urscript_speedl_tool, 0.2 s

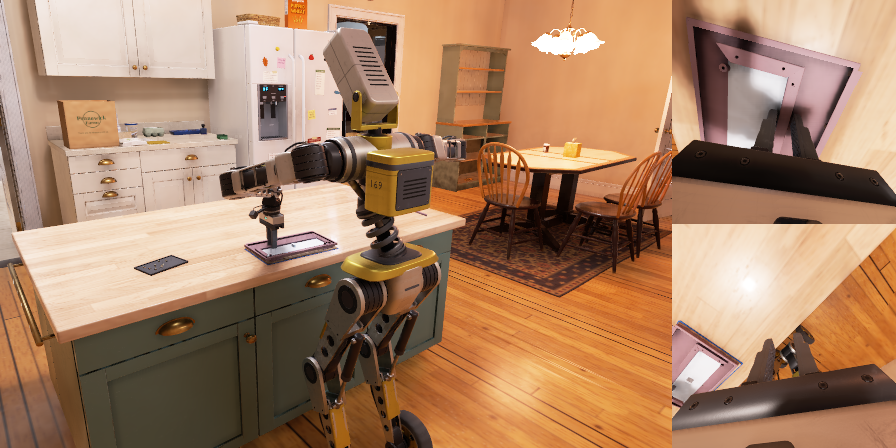R 168 477 1791, 0 100 0, 100 0 6, 27. L -229 594 1634, 0 100 0, -58 0 81, 21. Base. Camera 620, 1 30 95, 100 -2 0

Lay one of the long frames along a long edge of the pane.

speedl(in_tool([0.000, 0.000, 0.000, 0.00, 0.00, 0.00]), a=5) # right
rq_move(193) # right
speedl(in_tool([0.009, -0.004, -0.040, 0.00, 0.00, 0.00]), a=5) # left
rq_move(206) # left
set_base([0.000, 0.000, 0.00])
